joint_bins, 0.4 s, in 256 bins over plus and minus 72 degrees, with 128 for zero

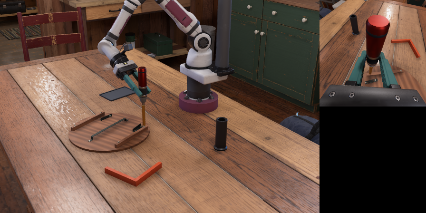R joints 15 35 111 22 92 3, 319 102 931, -19 82 -54, 97 23 0, 30. Camera 964 1347 1509, -45 -79 -41, -86 50 -2

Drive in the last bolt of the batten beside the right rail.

128 129 128 129 127 127 0
